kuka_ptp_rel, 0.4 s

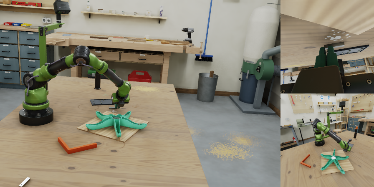R joints 24 56 45 96 -4 55 59, 406 209 32, -21 67 -72, -95 -30 0, 6. Camera 527 -1404 626, 1 95 -30, 100 2 7

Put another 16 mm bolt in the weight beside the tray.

PTP_REL {A1 -1.54, A2 -0.01, A3 0.07, A4 0.79, A5 1.15, A6 -2.16, A7 1.34}
GRIP(0.3)
